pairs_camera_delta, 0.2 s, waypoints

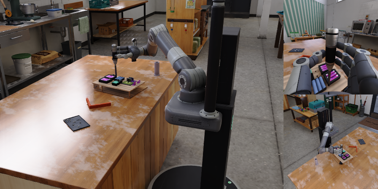R -178 -272 1985, -89 19 -41, -46 -35 82, 27, tips 0 -26 176, 30 24 177, 0 24 178, -30 24 177. Base. Camera 751, -2 -92 -39

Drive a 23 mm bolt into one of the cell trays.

position x=+0 y=+3 z=+1 rotation rx=-0.1 ry=+0.0 rz=-0.1 grip=-15 thumb thumb_x=+0 thumb_y=+26 thumb_z=-11 index index_x=+0 index_y=-15 index_z=-6 middle middle_x=+0 middle_y=-13 middle_z=-4 ring ring_x=+0 ring_y=-14 ring_z=-4 | base forward=+0 left=+0 turn_left=+0.0
